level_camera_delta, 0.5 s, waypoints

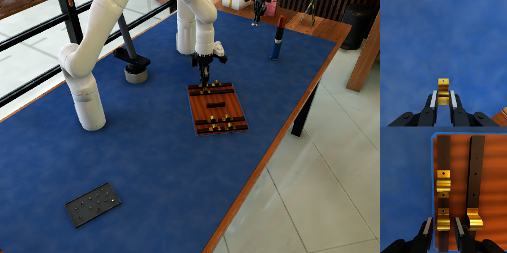R 59 813 1133, 0 100 0, 13 0 -99, 33. L 367 771 1656, -7 99 -11, -21 9 97, 17. Camera 1617, 0 70 72, 100 0 0

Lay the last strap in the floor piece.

R515455463533498507500 L425468322449524518495
